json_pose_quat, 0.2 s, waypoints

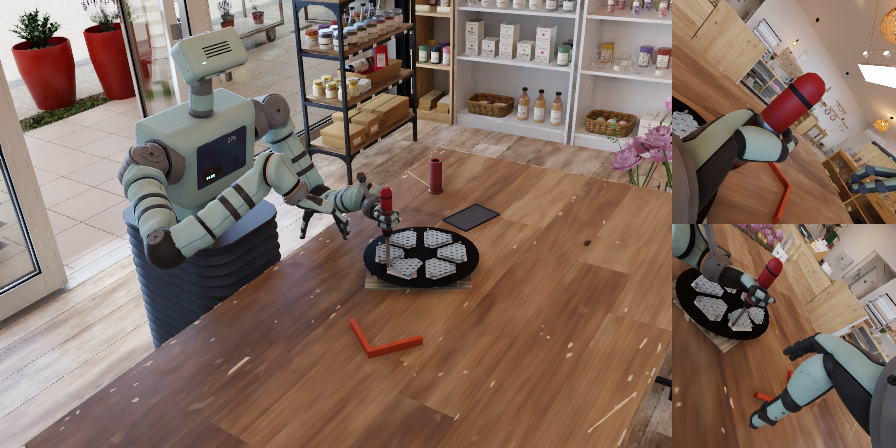R 542 -100 217, 1 0 -100, 82 57 1, 81, tips 13 -11 103, 18 87 105, 3 89 105. L 599 41 186, 24 -97 6, -97 -23 8, 0, tips 29 -53 86, 16 -30 59, 5 -30 57. Base. Camera 1442 -1170 1007, -55 68 -48, 80 60 -7
{"right": {"position": [0.542, -0.100, 0.217], "rotation": [0.003, 0.462, 0.887, 0.002], "gripper": 0.081, "thumb": [0.013, -0.011, 0.103], "index": [0.018, 0.087, 0.105], "middle": [0.003, 0.089, 0.105]}, "left": {"position": [0.599, 0.041, 0.186], "rotation": [0.474, 0.555, -0.401, 0.554], "gripper": 0.000, "thumb": [0.029, -0.053, 0.086], "index": [0.016, -0.030, 0.059], "middle": [0.005, -0.030, 0.057]}, "base": [0.000, 0.000, 0.000]}

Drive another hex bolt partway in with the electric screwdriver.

{"right": {"position": [0.541, -0.100, 0.217], "index": [0.018, 0.089, 0.104]}, "left": {"position": [0.602, 0.042, 0.187], "rotation": [0.455, 0.565, -0.385, 0.571], "thumb": [0.028, -0.055, 0.085], "index": [0.018, -0.039, 0.048], "middle": [0.005, -0.038, 0.048]}}
